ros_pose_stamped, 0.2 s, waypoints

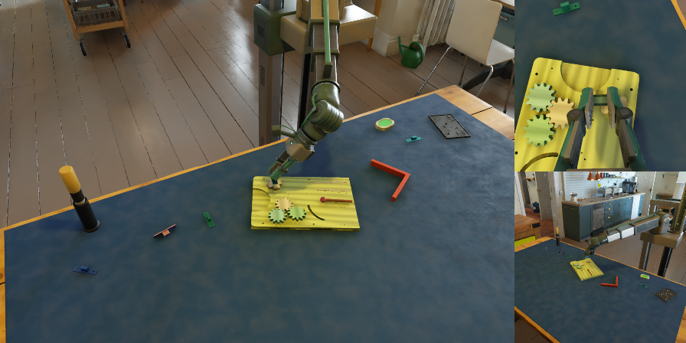R 581 -479 94, -17 -58 -80, -96 29 0, 17. Base. Camera 1318 -903 872, -66 33 -67, 45 89 0
pose: {position: {x: 0.5808, y: -0.4790, z: 0.0936}, orientation: {x: 0.566, y: -0.760, z: 0.192, w: 0.256}}
gripper: {position: 0.0171}
base: {forward: 0.0000, left: 0.0000, turn_left: 0.000}

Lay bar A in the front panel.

pose: {position: {x: 0.6014, y: -0.4111, z: 0.0966}, orientation: {x: 0.527, y: -0.789, z: 0.173, w: 0.264}}
gripper: {position: 0.0139}
